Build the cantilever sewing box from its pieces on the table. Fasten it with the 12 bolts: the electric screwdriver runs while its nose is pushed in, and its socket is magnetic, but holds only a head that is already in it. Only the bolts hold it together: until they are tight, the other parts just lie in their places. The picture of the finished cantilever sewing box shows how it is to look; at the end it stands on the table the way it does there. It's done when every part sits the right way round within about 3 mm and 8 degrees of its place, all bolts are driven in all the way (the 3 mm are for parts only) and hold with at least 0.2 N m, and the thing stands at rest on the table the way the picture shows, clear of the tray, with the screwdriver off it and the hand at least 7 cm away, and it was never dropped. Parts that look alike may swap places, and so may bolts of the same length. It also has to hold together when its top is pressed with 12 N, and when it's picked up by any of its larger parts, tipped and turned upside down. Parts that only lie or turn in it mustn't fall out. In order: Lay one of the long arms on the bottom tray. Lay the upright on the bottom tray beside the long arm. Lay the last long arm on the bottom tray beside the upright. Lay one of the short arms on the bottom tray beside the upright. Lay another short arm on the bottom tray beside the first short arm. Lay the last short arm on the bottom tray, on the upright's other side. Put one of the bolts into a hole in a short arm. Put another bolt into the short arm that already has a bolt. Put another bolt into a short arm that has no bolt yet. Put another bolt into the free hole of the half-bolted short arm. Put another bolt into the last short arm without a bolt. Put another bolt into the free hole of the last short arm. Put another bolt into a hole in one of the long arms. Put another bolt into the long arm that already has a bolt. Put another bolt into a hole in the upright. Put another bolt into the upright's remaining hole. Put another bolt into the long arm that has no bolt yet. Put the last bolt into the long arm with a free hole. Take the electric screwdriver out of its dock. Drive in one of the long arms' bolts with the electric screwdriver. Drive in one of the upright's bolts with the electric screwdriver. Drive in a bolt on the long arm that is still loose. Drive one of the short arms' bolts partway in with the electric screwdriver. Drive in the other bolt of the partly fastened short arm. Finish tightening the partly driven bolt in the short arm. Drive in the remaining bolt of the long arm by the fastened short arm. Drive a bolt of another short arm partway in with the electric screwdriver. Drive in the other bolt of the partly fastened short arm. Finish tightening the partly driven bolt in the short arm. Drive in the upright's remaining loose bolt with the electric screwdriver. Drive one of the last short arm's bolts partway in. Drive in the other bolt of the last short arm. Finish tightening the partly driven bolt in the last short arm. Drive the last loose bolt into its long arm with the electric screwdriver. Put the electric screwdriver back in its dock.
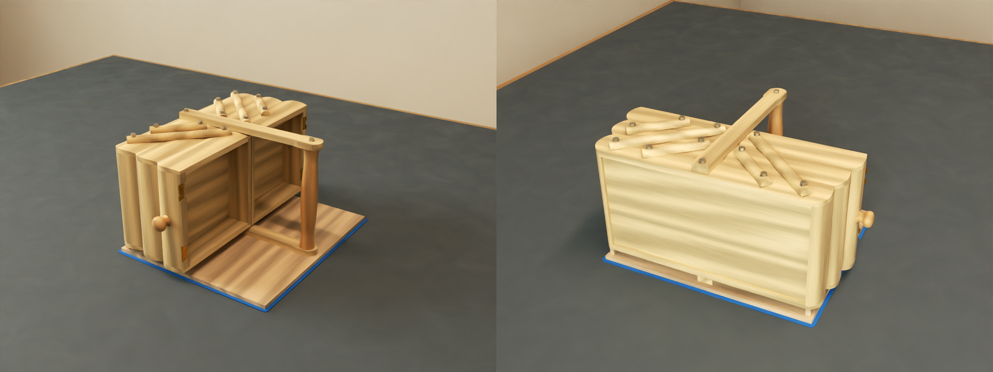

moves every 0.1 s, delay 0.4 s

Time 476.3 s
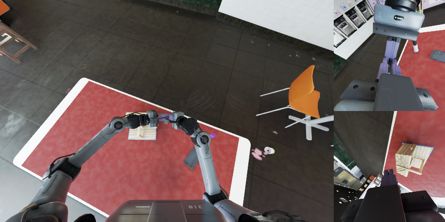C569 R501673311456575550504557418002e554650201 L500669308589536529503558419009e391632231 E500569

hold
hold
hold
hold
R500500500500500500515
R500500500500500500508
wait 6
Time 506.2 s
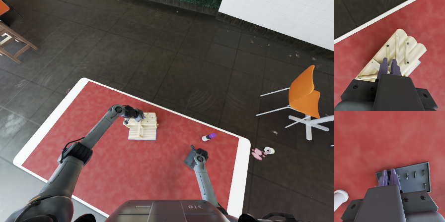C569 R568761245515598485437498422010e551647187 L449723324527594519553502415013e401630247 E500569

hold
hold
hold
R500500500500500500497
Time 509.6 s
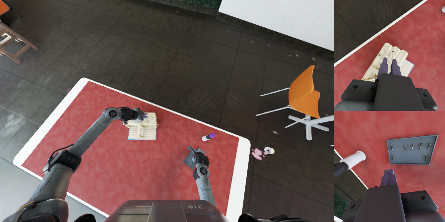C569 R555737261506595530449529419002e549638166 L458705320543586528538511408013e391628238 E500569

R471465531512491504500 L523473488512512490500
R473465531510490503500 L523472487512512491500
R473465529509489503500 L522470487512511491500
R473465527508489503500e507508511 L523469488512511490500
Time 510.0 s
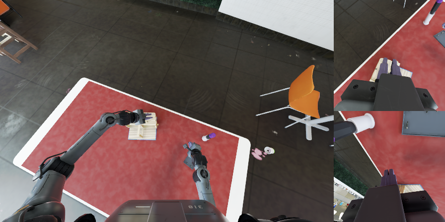C569 R542722274494584554457547423002e549636162 L470692315560572535524525406013e386627231 E500569

R472465527506489502500 L524471488511511490500
R472465527504488501500 L524474489510511491500
R472466527503488500500 L520478492509509493500
R473467526501488499500 L517485495508507494500
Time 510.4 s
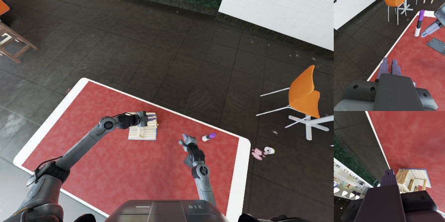C569 R529706287481573565465557425002e550638165 L480679310575557535512540409013e383627227 E500569

R473468525499487499500 L514493498505505496500
R473469524497486498500 L512498501503503498500
R475470523496487496500 L509502503501501499500
R479474518496489496500e490507539 L506504503
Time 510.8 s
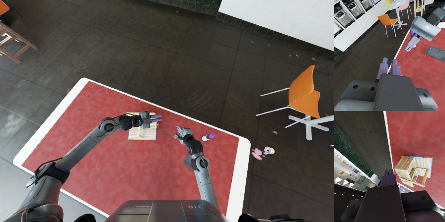C569 R517691298468568566478562425002e551642173 L490667306586542530504553415013e383627226 E500569

R486483511497492497500e496504530 L504504502
R493491505498496499500e499502518 L502503501
R497496502 L501501500
hold
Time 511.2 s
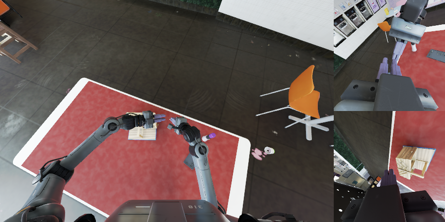C569 R505677308459572556495560420002e548647189 L495666306589537528502557418013e386629228 E500569

R500500500500500500500
hold
hold
hold
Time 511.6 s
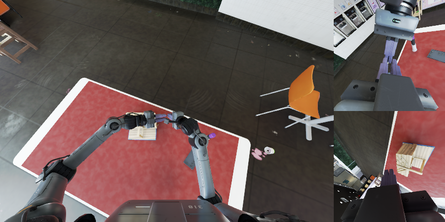C569 R501672312457575551503557418002e547649198 L496667306589537528502557418013e388630229 E500569

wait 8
L502501501
L505502503
R500500500 L507503504
L508504504
L505504503
L503503503
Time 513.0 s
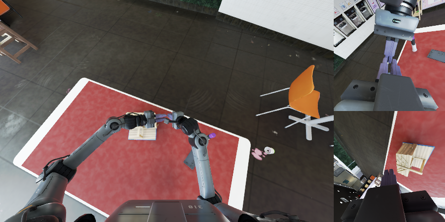C569 R501672312457575551503557418002e547649198 L497667307589537528502557418013e388630229 E500569

hold
hold
hold
hold
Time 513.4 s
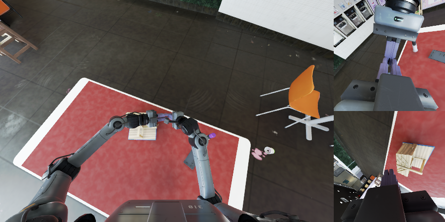C569 R501672312457575551503557418002e547649198 L500668308589537528502557418013e391631231 E500569

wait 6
L500500500500500500487
hold
hold
hold
hold
hold
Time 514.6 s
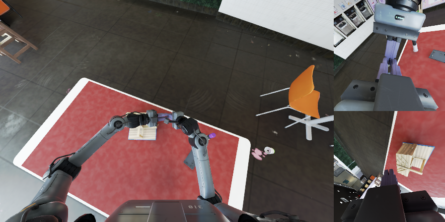C569 R501672312457575551503557418002e547649198 L500669309589537528502557418013e391632231 E500569

hold
hold
hold
hold
hold
R500500500500500500514
R500500500500500500508
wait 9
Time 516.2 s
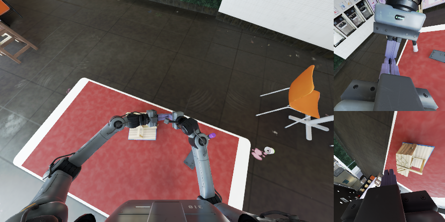C569 R501672311457575550503557418002e547649198 L500669309589537528502557418006e391632231 E500569

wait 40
R501501500 L499499499
R505505500500499499500 L496498498
R510512497501496498500 L491498499499499501500
R516520490502490495500 L485501501497497502500
R519527481503484492500 L480505504495495503500
R520532471504478490500e520502489 L474511507493493505500
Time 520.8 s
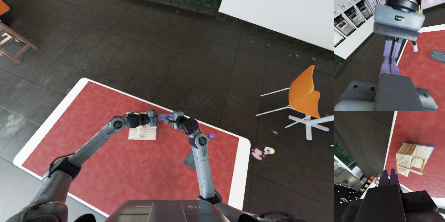C569 R501672312457575550503557418010e547649198 L500668308589537528502557418006e391631231 E500569

R519533464505475488500 L471516510491492507500
R518534462505474488500 L469520512490491508500
R517533464505474488500 L468521513489490509500
R519533467505474488500 L467522514489490509500
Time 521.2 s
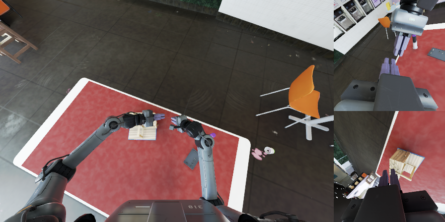C569 R508682306455577545523559423010e548649196 L492670309586542531505552415006e387629229 E500569

R520533467505474488500 L467523515490490509500
R519533464505474487500 L467522515490490508500
R519532461505474487500 L466521513489490508500
R520532462505475488500 L465523513489490509500
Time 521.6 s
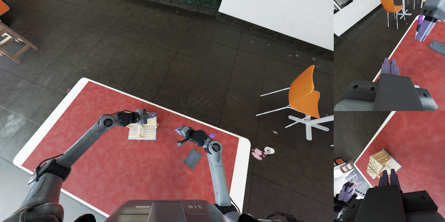C569 R517697289454582534561557445010e563649190 L478679314575556534512539409006e384627229 E500569

R521533465506475488500 L465524513489490509500
R521533466506474488500 L466523512489490508500
R521532467505474488500 L467522512490490509500
R521531467505474487500 L468521514490490509500
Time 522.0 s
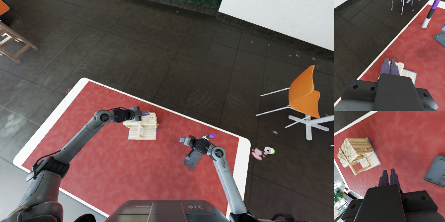C569 R526712273459588524586546479010e579645184 L463688320562570534522526406006e383625232 E500569

R521530467506475487500 L468521515489490509500
R520531465506475488500 L467521514489490508500
R520532465505475488500 L468520513490490508500
R519531466505476488500 L471519511491491508500
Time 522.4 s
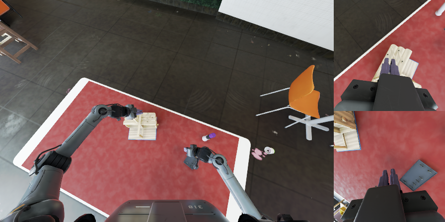C569 R536726258467593517594529519010e593640181 L448699325548583530534514407006e385623237 E500569

R518529471505479489500 L476517509492493507500
R513525480503485492500 L483515506494495505500
R508520489502491496500 L490513504497497503500
R503514495 L495509502
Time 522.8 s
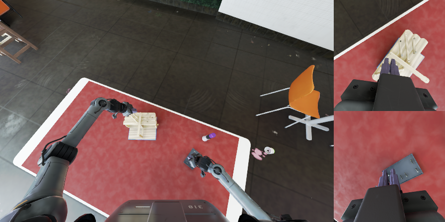C569 R545740243479597515583510555010e603634181 L433708331534591522547504412006e390622247 E500569

R501509498500499499500 L499505500
R499504500 L499503499
R499501500500500500500
L500500500
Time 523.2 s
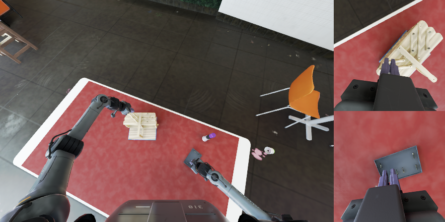C569 R551751235485598516571499571010e606633182 L427714333527595517552500415006e395621254 E500569

R501500500
hold
hold
hold
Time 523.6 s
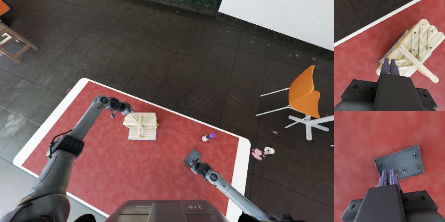C569 R551752235486598516571499571010e605634183 L426715333527595517552501415006e395621254 E500569

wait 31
R500503500 L500502500
R500505500500499500500 L500503499
R500506500 L500504499
R500506499500499500500 L500503499
R500506499 L501503499
R500506500 L501503500
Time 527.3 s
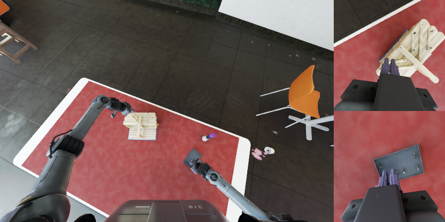C569 R551753235486598516571499571010e605635183 L426716333527595517552501415006e396621254 E500569

R500506500500499500500 L500503500
R500505500 L500502500
R500505499 L500503499
R501505499 L501503500
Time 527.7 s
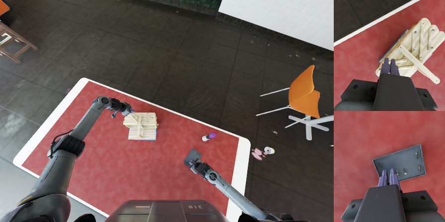C569 R551756235485598516569499572010e603636184 L426717333527595517552501415006e396622254 E500569

R501504500
R500502500
hold
L500501500
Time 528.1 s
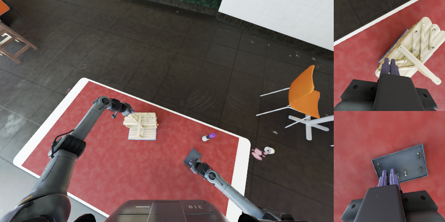C569 R551758235485598516569499572010e602637185 L427718333527595517552501415006e397622254 E500569

hold
L500500500
hold
hold
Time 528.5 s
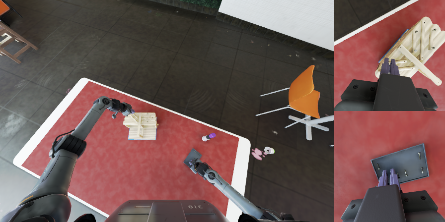C569 R551759235485598516569499573010e602637185 L427719333527595517552501415006e397622254 E500569

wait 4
L500502500
L500505500
L500504500
hold
